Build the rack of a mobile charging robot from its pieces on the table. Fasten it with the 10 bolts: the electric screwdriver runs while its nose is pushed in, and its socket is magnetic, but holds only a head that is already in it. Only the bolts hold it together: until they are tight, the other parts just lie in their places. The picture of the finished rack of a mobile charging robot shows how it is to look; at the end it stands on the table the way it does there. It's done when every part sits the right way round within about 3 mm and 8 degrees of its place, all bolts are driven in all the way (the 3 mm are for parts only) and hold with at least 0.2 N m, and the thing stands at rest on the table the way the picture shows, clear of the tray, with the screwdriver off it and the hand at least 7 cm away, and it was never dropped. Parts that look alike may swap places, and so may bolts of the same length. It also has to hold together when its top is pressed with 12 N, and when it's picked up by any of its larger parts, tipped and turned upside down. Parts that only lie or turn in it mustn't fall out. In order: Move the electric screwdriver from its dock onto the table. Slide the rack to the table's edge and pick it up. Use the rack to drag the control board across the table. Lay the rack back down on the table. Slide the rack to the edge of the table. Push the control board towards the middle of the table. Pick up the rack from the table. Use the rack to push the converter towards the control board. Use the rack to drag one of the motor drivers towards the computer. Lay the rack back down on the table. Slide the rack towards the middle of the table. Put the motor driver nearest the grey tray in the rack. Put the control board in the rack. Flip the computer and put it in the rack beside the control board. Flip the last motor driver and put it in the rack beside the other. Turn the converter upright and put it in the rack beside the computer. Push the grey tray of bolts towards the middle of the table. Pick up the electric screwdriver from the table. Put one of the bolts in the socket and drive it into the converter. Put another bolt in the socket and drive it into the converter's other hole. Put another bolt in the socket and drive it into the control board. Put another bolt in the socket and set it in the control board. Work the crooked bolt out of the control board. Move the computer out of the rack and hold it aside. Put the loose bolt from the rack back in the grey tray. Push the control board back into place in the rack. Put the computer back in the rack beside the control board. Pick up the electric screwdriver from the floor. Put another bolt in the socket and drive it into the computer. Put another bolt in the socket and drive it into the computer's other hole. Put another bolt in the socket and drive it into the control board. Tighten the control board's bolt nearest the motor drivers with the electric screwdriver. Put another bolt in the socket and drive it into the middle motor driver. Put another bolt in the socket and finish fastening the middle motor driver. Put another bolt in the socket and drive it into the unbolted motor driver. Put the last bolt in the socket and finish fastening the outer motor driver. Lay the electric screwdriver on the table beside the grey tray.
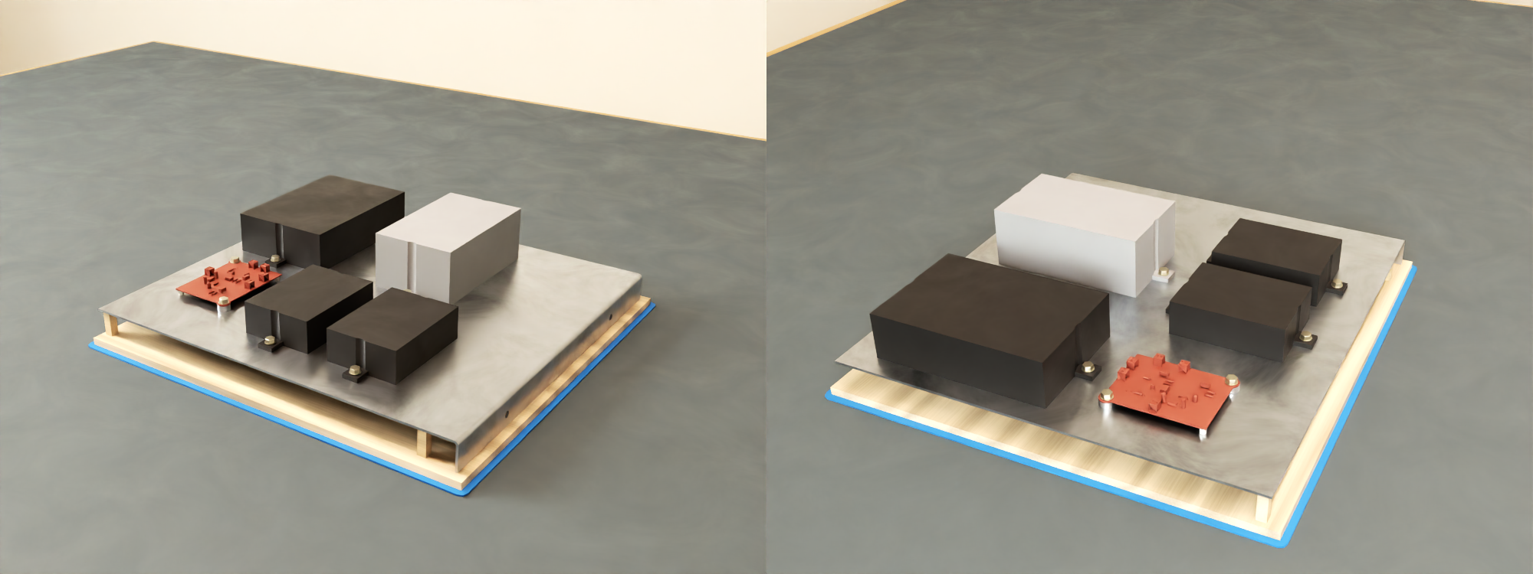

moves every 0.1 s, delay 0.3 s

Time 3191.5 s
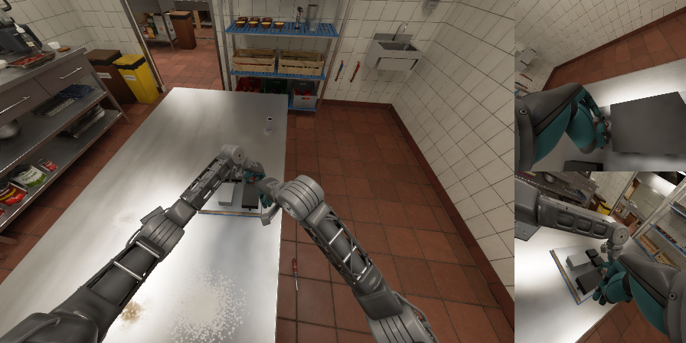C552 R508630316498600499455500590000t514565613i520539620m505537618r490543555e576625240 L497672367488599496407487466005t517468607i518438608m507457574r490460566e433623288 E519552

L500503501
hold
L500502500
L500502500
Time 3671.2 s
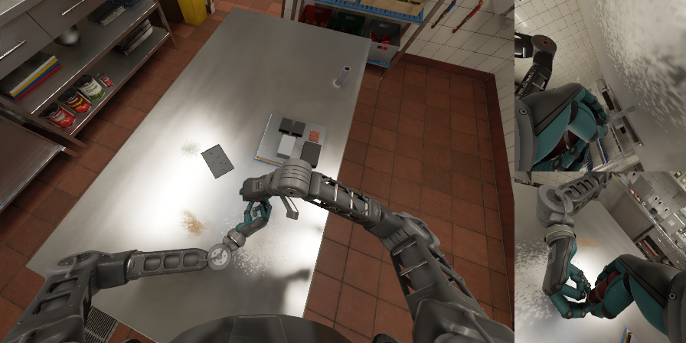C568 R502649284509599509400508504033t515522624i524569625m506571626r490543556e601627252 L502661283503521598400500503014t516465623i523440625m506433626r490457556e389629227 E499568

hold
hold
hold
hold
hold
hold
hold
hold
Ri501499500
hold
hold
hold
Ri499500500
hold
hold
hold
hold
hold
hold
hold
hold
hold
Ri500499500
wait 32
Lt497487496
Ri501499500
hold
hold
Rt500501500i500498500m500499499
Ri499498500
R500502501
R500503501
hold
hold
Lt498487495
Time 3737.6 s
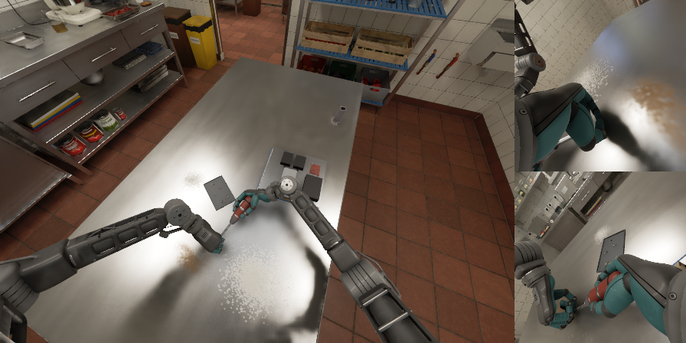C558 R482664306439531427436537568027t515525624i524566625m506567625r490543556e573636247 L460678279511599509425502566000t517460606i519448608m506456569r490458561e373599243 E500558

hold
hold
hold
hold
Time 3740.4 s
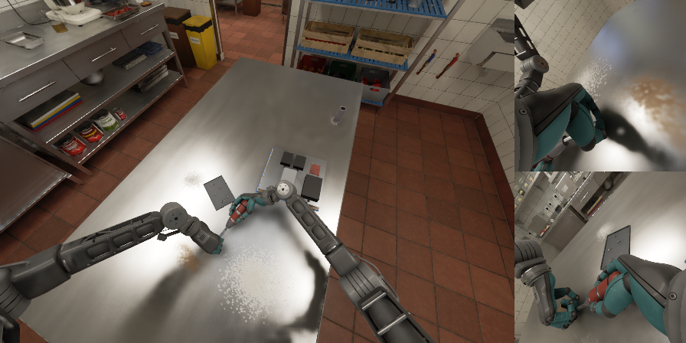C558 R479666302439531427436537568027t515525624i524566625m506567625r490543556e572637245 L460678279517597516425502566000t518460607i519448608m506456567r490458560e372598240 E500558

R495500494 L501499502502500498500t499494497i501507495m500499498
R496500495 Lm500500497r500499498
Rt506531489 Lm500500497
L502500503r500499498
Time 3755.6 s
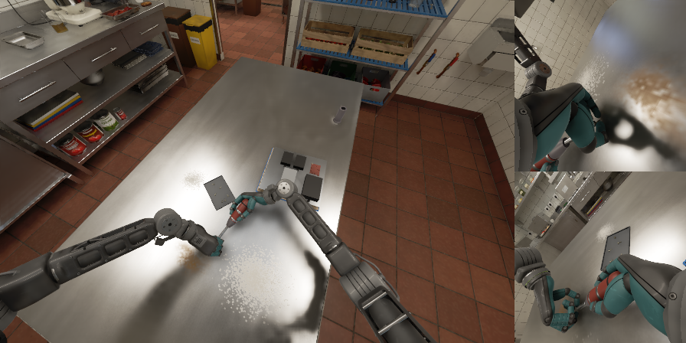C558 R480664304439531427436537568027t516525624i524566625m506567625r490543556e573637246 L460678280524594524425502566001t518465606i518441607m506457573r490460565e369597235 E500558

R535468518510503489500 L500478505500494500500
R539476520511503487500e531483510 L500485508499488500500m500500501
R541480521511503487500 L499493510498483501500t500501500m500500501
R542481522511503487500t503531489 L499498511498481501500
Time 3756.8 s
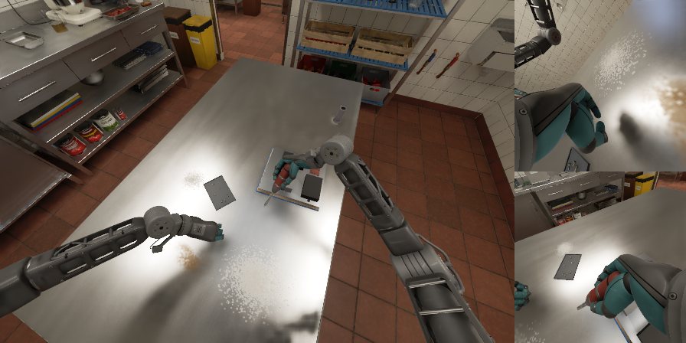C558 R523635327459579454461530587027t515525624i524566625m506567625r490543556e601617256 L459669289509596528403503523002t517465606i518441608m506457574r490460566e366593232 E500558

R537484518512504486500 L500499512498481500500
R537488518512503486500 L499500512498481499500
R535491518512503486500 L499500512498481499500
R534495517511503487500t504531489 L499500512498480499500
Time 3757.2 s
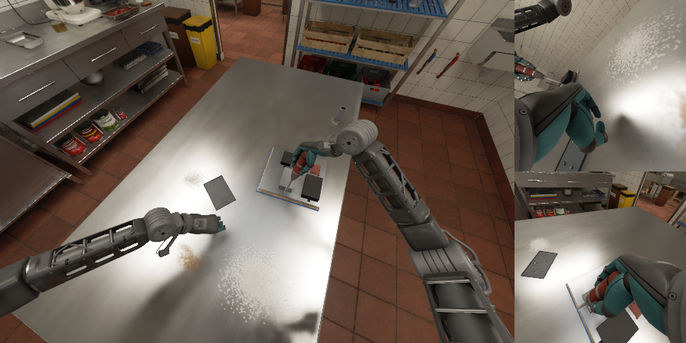C558 R541628335473592471471521594027t515525624i524566625m506567625r490543556e609611256 L459670294501596527400502496002t517465606i518441608m506457574r490460566e367593233 E500558

R530501515509502489500 L499500512498480499500
R525507513506502493500 L499500512498481499500
R520511511504501496500 L499500512498481499500
R515512509 L499500512499480499500
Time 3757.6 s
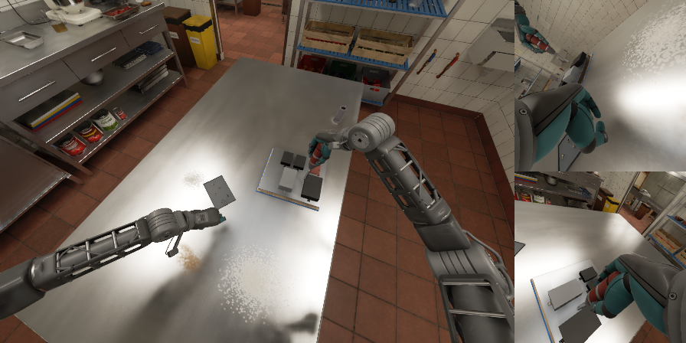C558 R557625343491599488479510597027t515525624i524566625m506567625r490543556e614606255 L459670299495597523405503469002t517465606i518441608m506457574r490460566e368595233 E500558

R509508506501500499500 L500500512499480499500
R504503502 L500500512498481499500
L499500512498481499500
L499500512499481499500
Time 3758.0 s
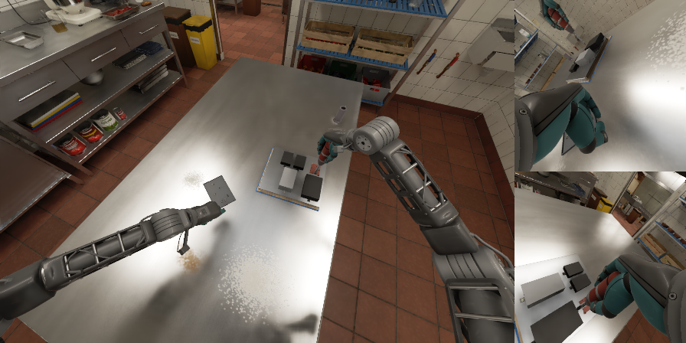C558 R566629348498600495481505598027t515525624i524566625m506567625r490543556e617606253 L458670303491598518417503444002t517465606i518441608m506457574r490460566e370600233 E500558

L500500512499481499500
L499500512499481499500
L499499513499481498500
L499500512500481498500
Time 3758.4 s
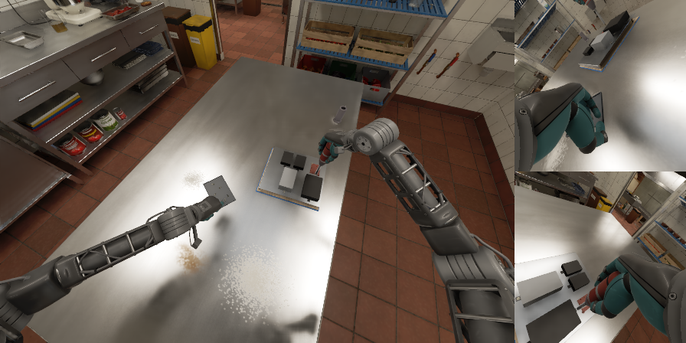C558 R567630348499600495481505598027t515525624i524566625m506567625r490543556e617606252 L458670308489599513435502424002t517465606i518441608m506457574r490460566e373605235 E500558

L499500512500480498500e512511507
L500501511500480498500
L500499512500481498500
L499500513499481498500
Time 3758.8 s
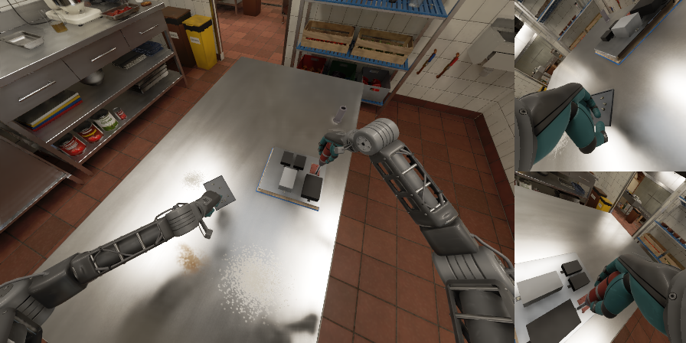C558 R567630348499600495481505598027t515525624i524566625m506567625r490543556e617606252 L457670313488599508458503409002t517465606i518441608m506457574r490460566e377611237 E500558

L499499514499481498500
L499500514499481499500
L500499513500481499500
L500500512500481498500
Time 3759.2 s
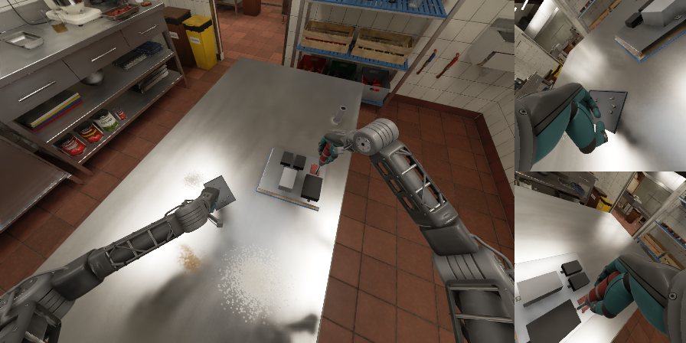C558 R565629349499600495480505598027t515525624i524566625m506567625r490543556e615605253 L456670317490599504486503401002t517465606i518441608m506457574r490460566e382615239 E500558

L500500511501481498500
L499500511501481499500
L500499510501481499500e518507510
L500499511501481498500
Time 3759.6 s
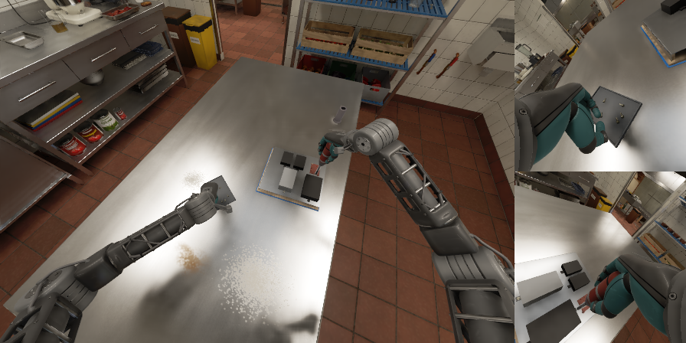C558 R565629349499600495480505598027t515525624i524566625m506567625r490543556e615605253 L455669322492600500514502401002t517465606i518441608m506457574r490460566e389620242 E500558

L500499511502481498500
L500500511501481499500
Rm499486494 L500500511501481499500
L500499511501481498500
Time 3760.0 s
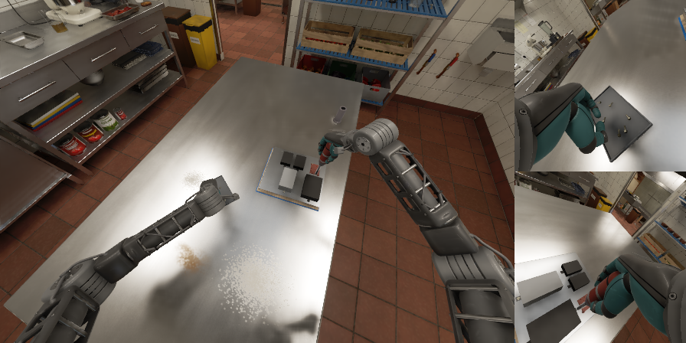C558 R565629349499600495480505598027t515525624i524566625m506567625r490543556e615605253 L455669327494600500540502408002t517465606i518441608m506457574r490460566e396624246 E500558

L500499511501481498500
L500499510501483499500
L500499509501486499500
L500499506501491499500
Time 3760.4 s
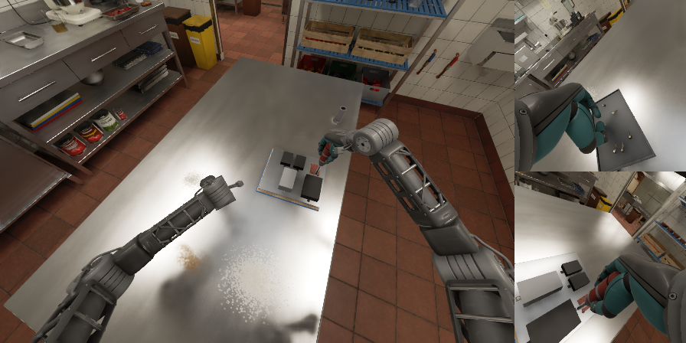C558 R565629349499600495480505598027t515525624i524566625m506567625r490543556e615605253 L455669331497600500564502423002t517465606i518441608m506457574r490460566e405627250 E500558

Rt503531489 L499500503501495500500
hold
hold
hold
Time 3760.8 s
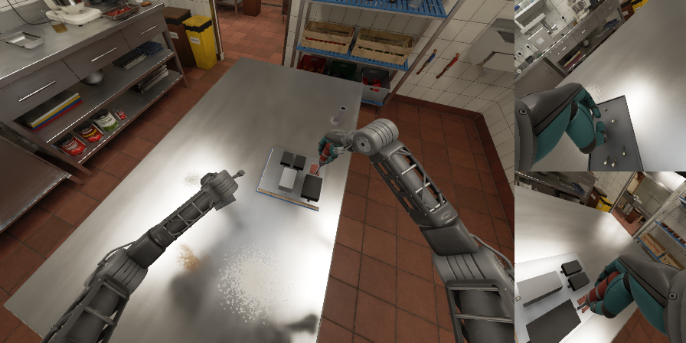C558 R565629349499600495480505598027t515525624i523566625m505567625r490543556e615605253 L455669335499600501578501437002t517465606i518441608m506457574r490460566e411628252 E500558

hold
hold
hold
hold
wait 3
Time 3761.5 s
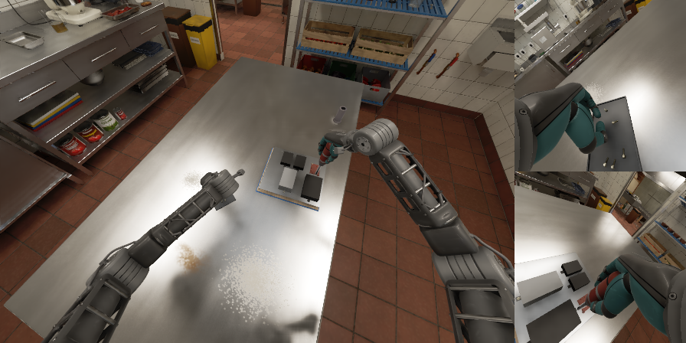C558 R565629349499600495480505598027t515525624i523566625m505567625r490543556e616605253 L455669335499600501579502438002t517465606i518441608m506457574r490460566e412628253 E500558

Rt502531489
hold
hold
hold
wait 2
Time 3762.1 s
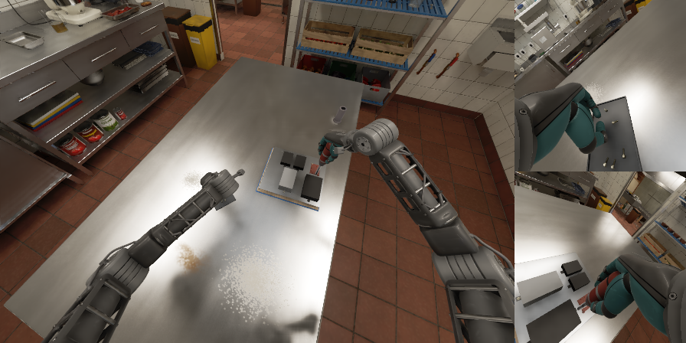C558 R565629349499600495480505598027t515525624i523566625m505567625r490543556e616605253 L455669335499600501579502438002t517465606i518441608m506457574r490460566e412628253 E500558

hold
hold
hold
hold
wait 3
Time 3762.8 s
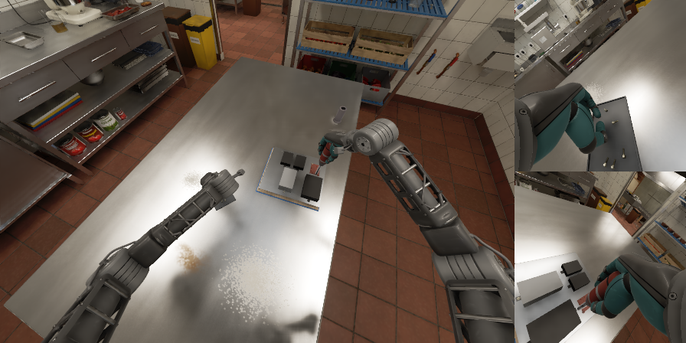C558 R565629349499600495480505598027t515525624i523566625m505567625r490543556e616605253 L455669335499600501579502438002t517465606i518441608m506457574r490460566e412628253 E500558

hold
hold
hold
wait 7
Rt503531489
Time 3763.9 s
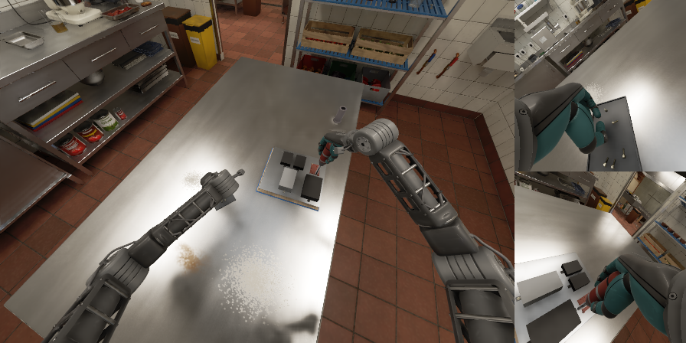C558 R565629349499600495480505598027t515525624i523566625m505567625r490543556e616605253 L455669335499600501579502438002t517465606i518441608m506457574r490460566e412628253 E500558

hold
hold
hold
hold
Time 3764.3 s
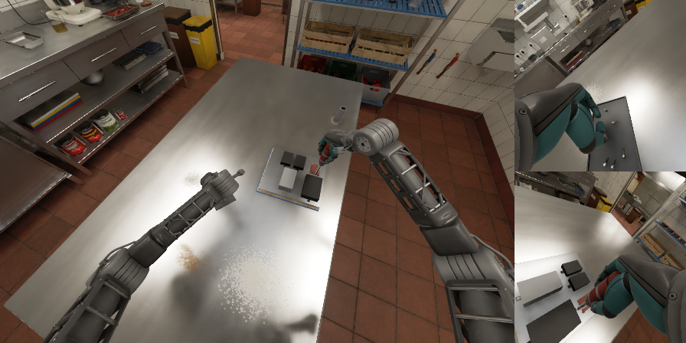C558 R565629349499600495480505598027t515525624i523566625m505567625r490543556e616605253 L455669335499600501579502438002t517465606i518441608m506457574r490460566e412628253 E500558

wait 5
Rm501486495
hold
hold
Rm499486494
hold
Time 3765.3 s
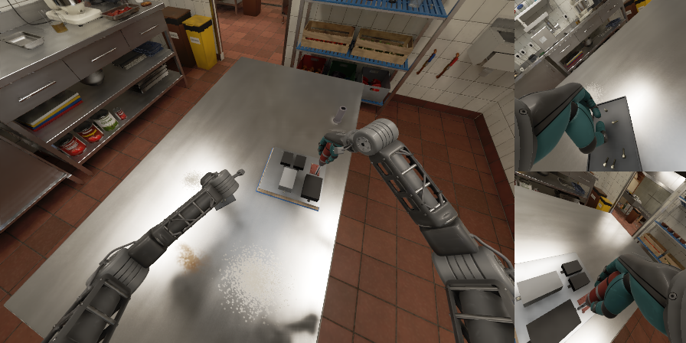C558 R565629349499600495480505598027t515525624i523566625m506567625r490543556e616605253 L455669335499600501579502438002t517465606i518441608m506457574r490460566e412628253 E500558

hold
hold
hold
hold
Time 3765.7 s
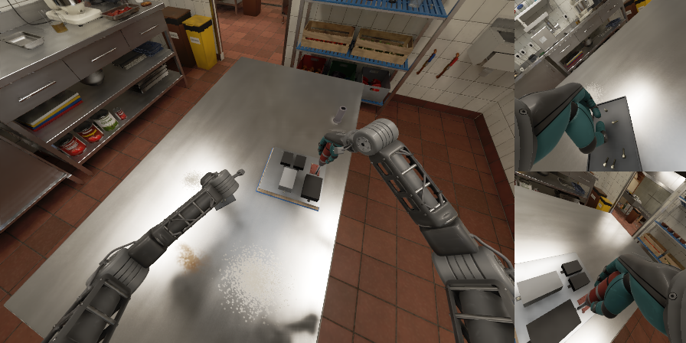C558 R565629349499600495480505598027t515525624i524566625m506567625r490543556e616605253 L455669335499600501579502438002t517465606i518441608m506457574r490460566e412628253 E500558

hold
Rt504531489
hold
hold
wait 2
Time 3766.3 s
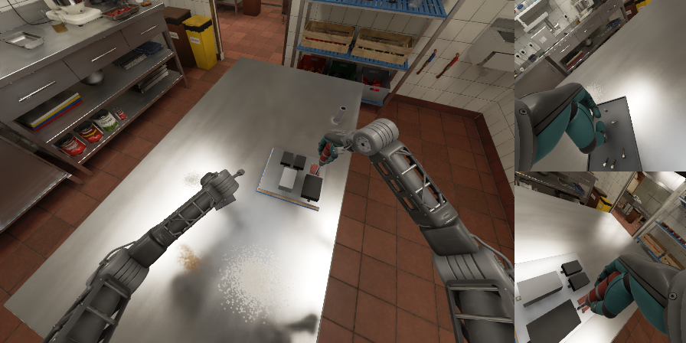C558 R565629349499600495480505598027t515525624i524566625m506567625r490543556e616605253 L455669335499600501579502438002t517465606i518441608m506457574r490460566e412628253 E500558

hold
hold
hold
hold
hold
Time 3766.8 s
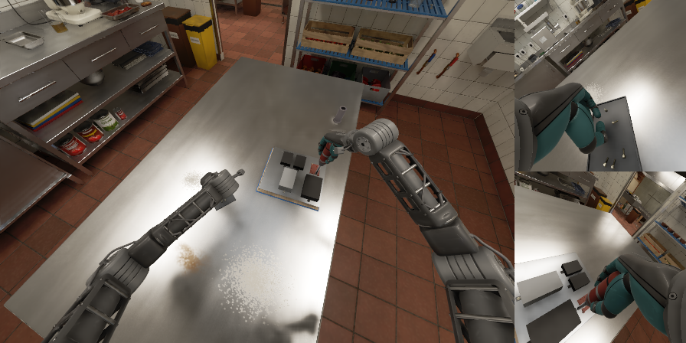C558 R565629349499600495480505598027t515525624i524566625m506567625r490543556e616605253 L455669335499600501579502438002t517465606i518441608m506457574r490460566e412628253 E500558

hold
hold
hold
hold
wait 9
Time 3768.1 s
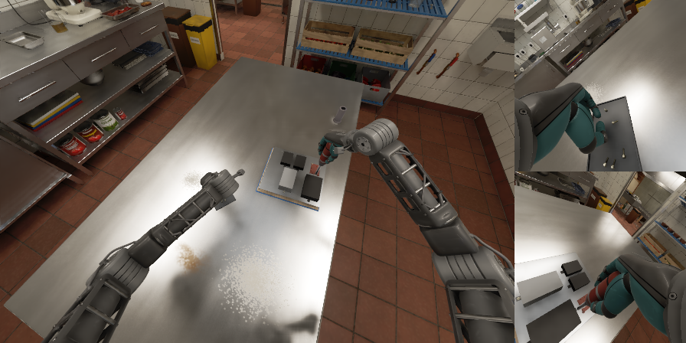C558 R565629349499600495480505598027t515525624i524566625m506567625r490543556e616605253 L455669335499600501579502438002t517465606i518441608m506457574r490460566e412628253 E500558

hold
hold
hold
hold
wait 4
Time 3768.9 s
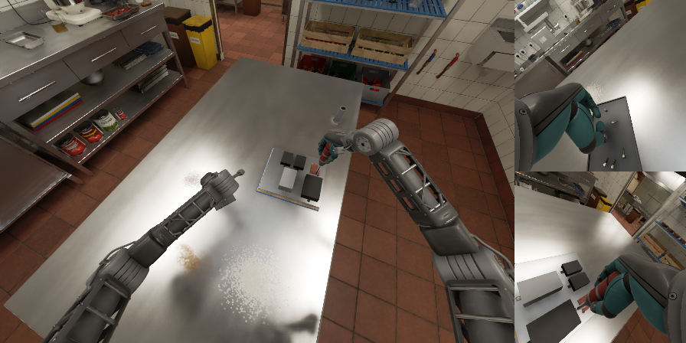C558 R565629349499600495480505598027t515525624i524566625m506567625r490543556e616605253 L455669335499600501579502438002t517465606i518441608m506457574r490460566e412628253 E500558

hold
hold
hold
hold
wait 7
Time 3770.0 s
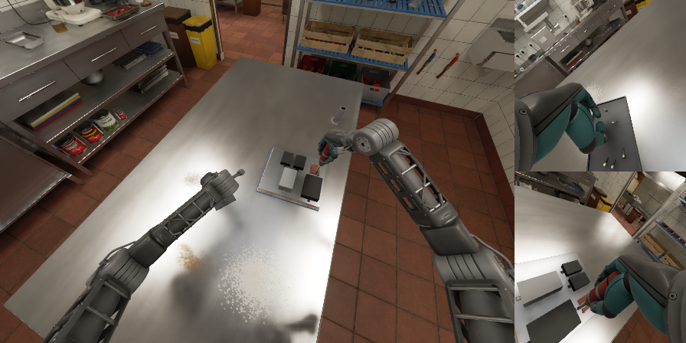C558 R565629349499600495480505598027t515525624i524566625m506567625r490543556e616605253 L455669335499600501579502438002t517465606i518441608m506457574r490460566e412628253 E500558

hold
hold
Rt503531489
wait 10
R500503502
R500510504
R500514502
R500514500
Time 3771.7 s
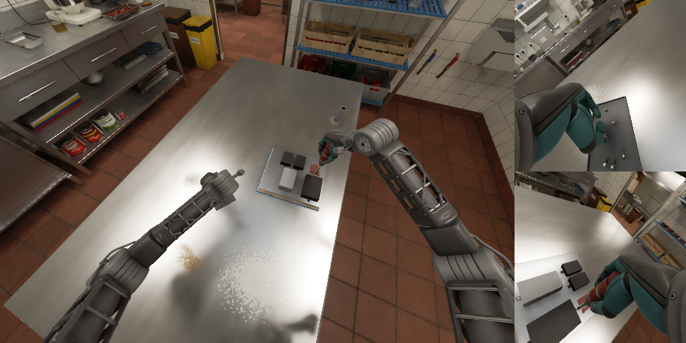C558 R565629349499600495480505598027t515525624i524566625m506567625r490543556e616605253 L455669335499600501579502438002t517465606i518441608m506457574r490460566e412628253 E500558

R499508499
R500503500
hold
hold
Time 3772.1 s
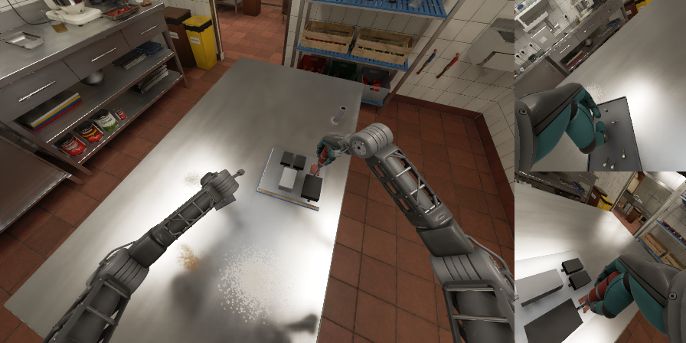C558 R564634350499600495480505598027t515525624i524566625m506567625r490543556e615607253 L455669335499600501579502438002t517465606i518441608m506457574r490460566e412628253 E500558

R500499500
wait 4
R500500501
R500502501
R500502501
R500501500
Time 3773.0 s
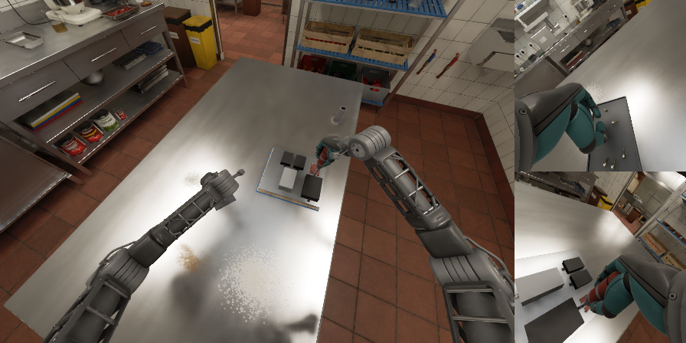C558 R564636350499600495480505598027t515525624i524566625m506567625r490543556e615607252 L455669335499600501579502438002t517465606i518441608m506457574r490460566e412628253 E500558

hold
hold
hold
hold
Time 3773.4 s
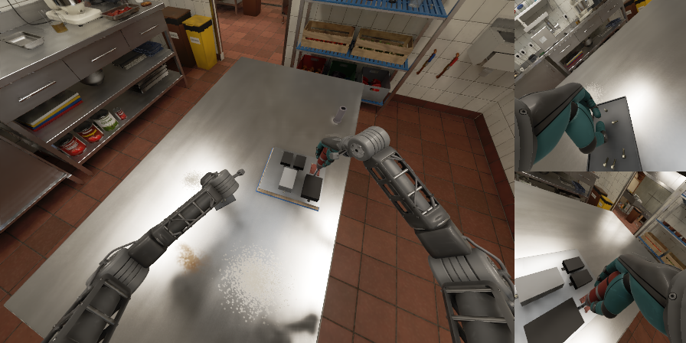C558 R564636350499600495480505598027t515525624i524566625m506567625r490543556e615608252 L455669335499600501579502438002t517465606i518441608m506457574r490460566e412628253 E500558

hold
hold
hold
R500499500
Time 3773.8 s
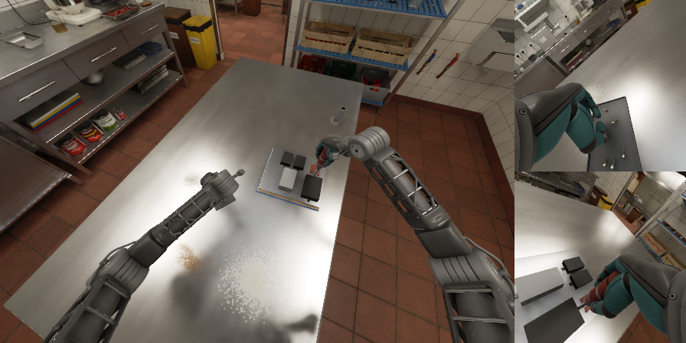C558 R564636350499600495480505598027t515525624i524566625m506567625r490543556e615608252 L455669335499600501579502438002t517465606i518441608m506457574r490460566e412628253 E500558

R500498500
R500498501
R501498502
hold
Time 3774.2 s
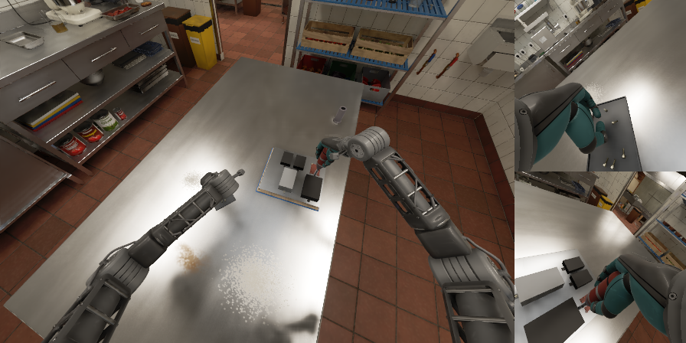C558 R564636350499600495480505598027t515525624i524566625m506567625r490543556e615608252 L455669335499600501579502438002t517465606i518441608m506457574r490460566e412628253 E500558

R501498500
R500499498
R500499498
R499499499
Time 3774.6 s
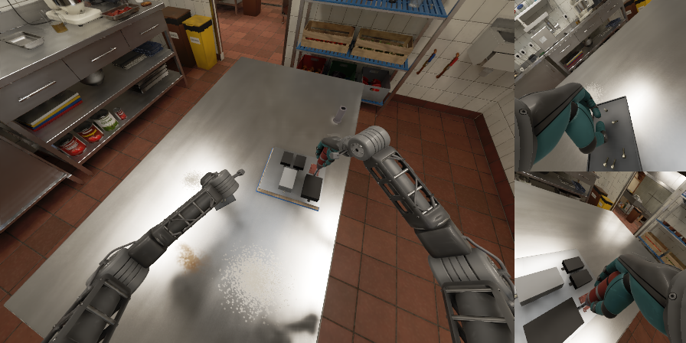C558 R565636350499600495480505598027t515525624i524566625m506567625r490543556e615607252 L455669335499600501579502438002t517465606i518441608m506457574r490460566e412628253 E500558

hold
R498499501
R499499502
hold
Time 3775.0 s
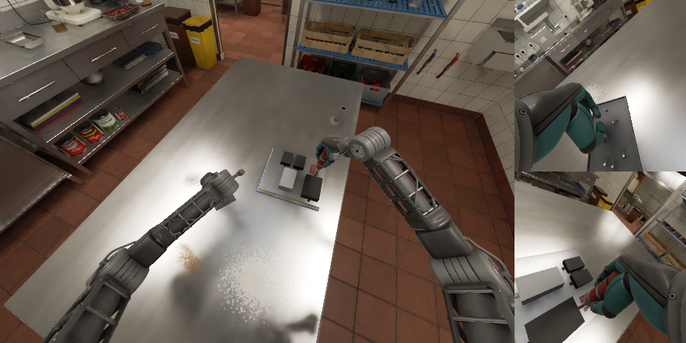C558 R564636349499600495480505598027t515525624i524566625m506567625r490543556e615608252 L455669335499600501579502438002t517465606i518441608m506457574r490460566e412628253 E500558

R501499502
hold
R502499501
hold
